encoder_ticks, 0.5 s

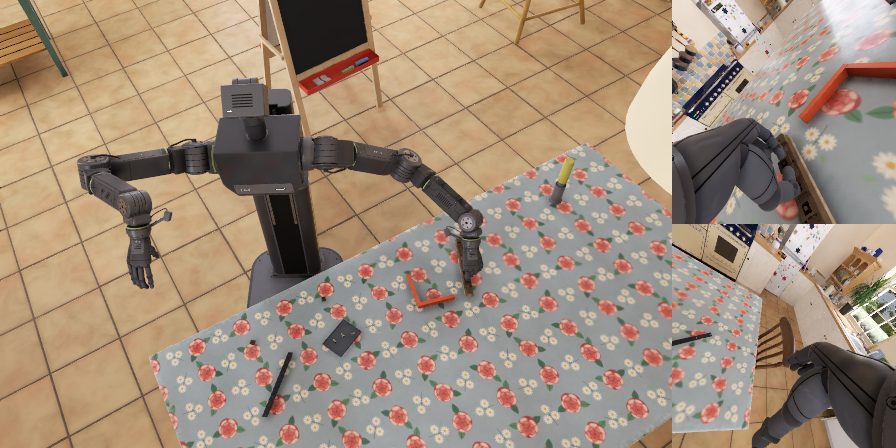R joints 126 63 -99 111 -94 81 -131, 504 -260 1197, 0 0 -100, 100 0 0, 81, tips 13 -10 103, 18 89 104, 3 89 105, -11 90 102, -24 88 86. L joints -34 55 38 65 97 -50 -55, 293 675 795, 4 0 -100, -100 -5 -4, 5, tips 15 -26 90, 15 -49 92, 6 -38 52, -8 -36 47, -18 -35 43. Torso joints 733. Base. Camera 1354 347 2513, -60 -6 -80, -1 100 -6
3480,2761,918,3311,977,2964,554,81,13,-10,103,18,89,104,3,89,105,-11,90,102,-24,88,86,1665,2673,2478,2786,3150,1482,1421,5,15,-26,90,15,-49,92,6,-38,52,-8,-36,47,-18,-35,43,733,0,0,2048

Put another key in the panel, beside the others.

3480,2761,918,3311,977,2965,554,81,13,-10,103,18,89,104,3,89,105,-11,90,102,-24,88,86,1674,2673,2476,2771,3150,1485,1413,0,15,-31,88,16,-43,88,6,-38,53,-8,-35,47,-18,-35,43,733,0,0,2048
